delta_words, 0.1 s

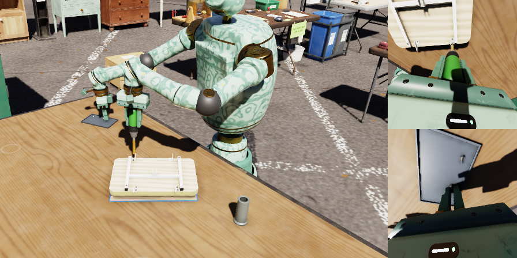R -379 833 1661, 11 99 2, -15 0 99, 8. L -188 656 1273, 0 100 0, -98 0 22, 33. Base. Camera 849, 3 47 88, 100 -6 0

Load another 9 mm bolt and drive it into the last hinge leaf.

R down 1 tipaway 0 open 1 L up 1 close 10 B500500500
